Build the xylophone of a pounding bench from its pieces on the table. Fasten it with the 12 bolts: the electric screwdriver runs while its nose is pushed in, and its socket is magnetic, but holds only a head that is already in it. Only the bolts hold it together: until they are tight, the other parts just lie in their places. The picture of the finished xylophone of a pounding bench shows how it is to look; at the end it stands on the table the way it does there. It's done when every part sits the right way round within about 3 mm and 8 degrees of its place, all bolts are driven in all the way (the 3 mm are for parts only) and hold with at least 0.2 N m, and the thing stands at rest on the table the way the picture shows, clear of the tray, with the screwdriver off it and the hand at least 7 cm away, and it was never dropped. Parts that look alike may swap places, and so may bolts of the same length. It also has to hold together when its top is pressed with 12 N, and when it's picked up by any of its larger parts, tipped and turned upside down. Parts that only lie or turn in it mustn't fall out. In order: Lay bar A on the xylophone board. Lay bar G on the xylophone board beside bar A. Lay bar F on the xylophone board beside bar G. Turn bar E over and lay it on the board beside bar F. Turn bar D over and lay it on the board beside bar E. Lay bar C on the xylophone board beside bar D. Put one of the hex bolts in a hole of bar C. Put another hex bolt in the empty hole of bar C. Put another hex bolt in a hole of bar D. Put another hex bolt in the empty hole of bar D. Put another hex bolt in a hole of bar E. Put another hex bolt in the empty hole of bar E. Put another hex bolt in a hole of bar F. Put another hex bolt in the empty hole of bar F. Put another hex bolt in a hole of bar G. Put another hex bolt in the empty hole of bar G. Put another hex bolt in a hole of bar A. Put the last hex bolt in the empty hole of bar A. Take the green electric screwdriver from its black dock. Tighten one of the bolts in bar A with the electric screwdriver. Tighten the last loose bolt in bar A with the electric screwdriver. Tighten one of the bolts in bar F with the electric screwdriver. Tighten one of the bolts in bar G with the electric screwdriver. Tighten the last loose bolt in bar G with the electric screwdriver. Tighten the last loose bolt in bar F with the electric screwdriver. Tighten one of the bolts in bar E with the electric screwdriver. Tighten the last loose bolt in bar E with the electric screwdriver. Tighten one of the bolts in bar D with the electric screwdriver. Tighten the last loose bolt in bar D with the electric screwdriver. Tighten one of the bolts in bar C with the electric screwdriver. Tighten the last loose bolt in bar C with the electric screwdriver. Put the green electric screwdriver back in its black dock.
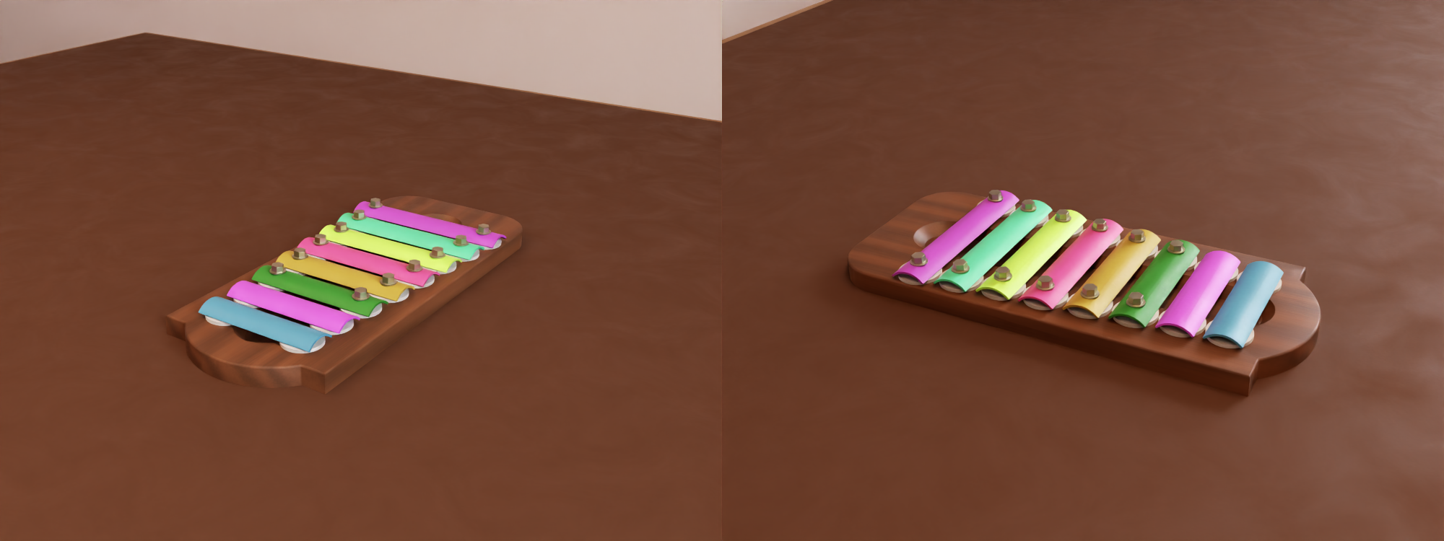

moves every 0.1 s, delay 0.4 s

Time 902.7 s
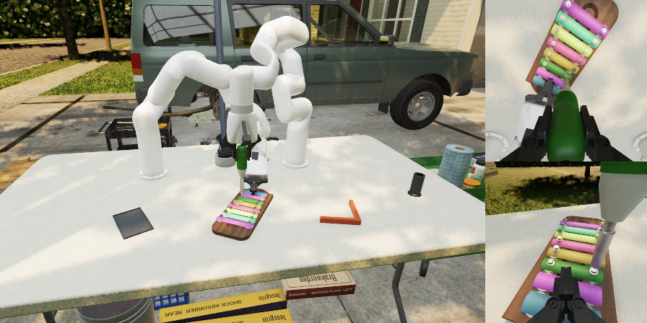C524 R509641493489534407401500512000e454533550 L498604488500600500401500483035e541513582

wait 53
L501500500
L501502500
L502504500
L501504500
L501503499
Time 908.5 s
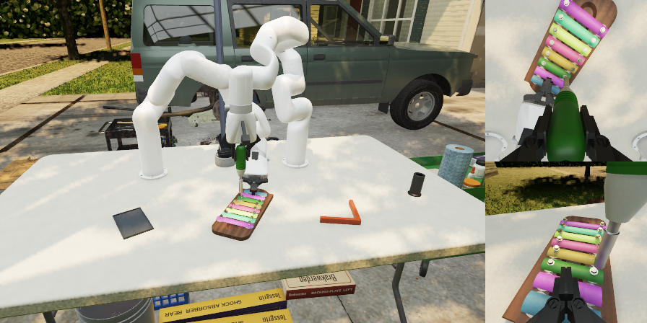C524 R509641493489534407401500512000e454533550 L498604488500600500401500483035e541513582

L500501499
L500501500
L500502501
L500502501
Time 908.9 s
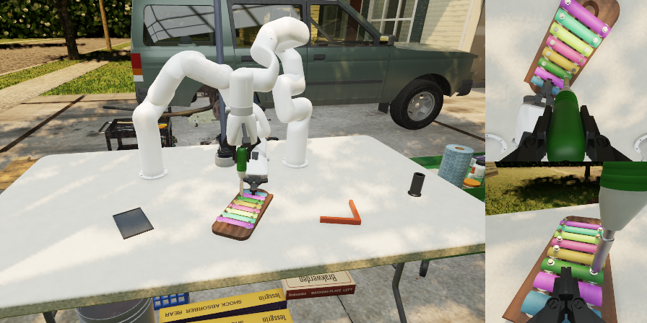C524 R509641493489534407401500512000e454533550 L498606488500600500401500483035e541513581

L501503501
L501505501
L501505501
L501505501
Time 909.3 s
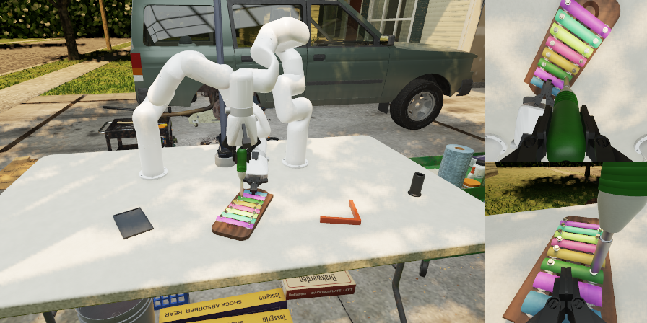C524 R509641493489534407401500512000e454533550 L498607488500600500401500483035e541513581

L500504501
hold
hold
hold
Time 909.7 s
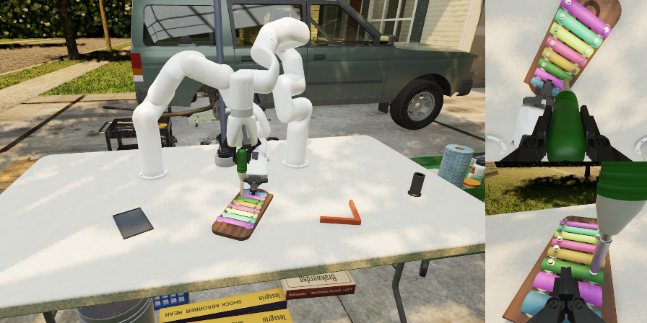C524 R509641493489534407401500512000e454533550 L498607488500600500401500483035e542513581

hold
hold
hold
hold
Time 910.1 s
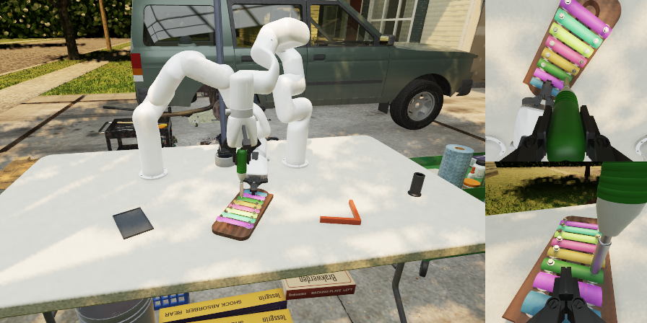C524 R509641493489534407401500512000e454533550 L498608488500600500401500483035e542513581

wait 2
L500504501
L500505501
hold
L500504501
L500505502
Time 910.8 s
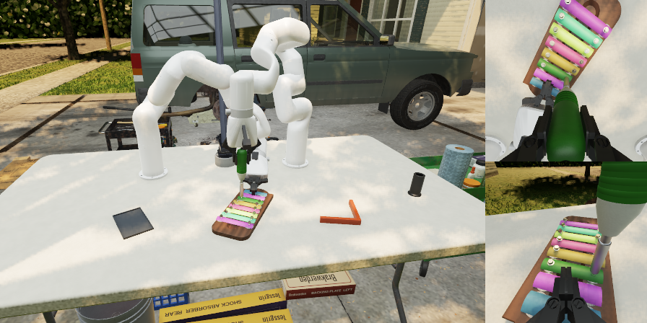C524 R509641493489534407401500512000e454533550 L498608488500600500401500483035e542513580

hold
hold
L501505501
hold
